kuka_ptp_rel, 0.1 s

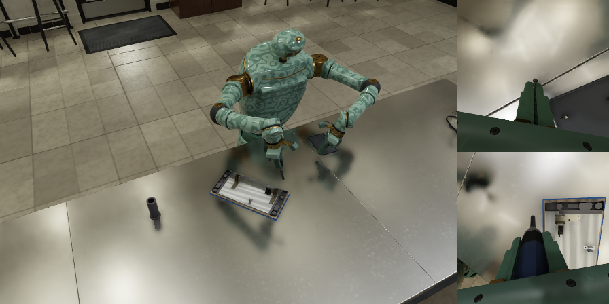R joints 120 44 -84 69 150 -123 23, 635 -286 191, -1 27 -96, 75 -64 -19, 30. L joints 106 28 -92 95 -97 78 -92, 538 17 44, -12 -44 -89, -74 63 -21, 2. Torso joints 147. Base. Camera 1472 -873 1192, -67 29 -68, 41 91 -2

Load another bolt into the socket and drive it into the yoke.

R: PTP_REL {A1 -0.78, A2 -1.02, A3 -0.08, A4 0.68, A5 0.77, A6 2.80, A7 0.33}
R: GRIP(0.0)
L: PTP_REL {A1 -1.90, A2 0.50, A3 1.23, A4 0.47, A5 -1.09, A6 -3.35, A7 8.97}
L: GRIP(0.1)
SET_torso({t1 2.7})
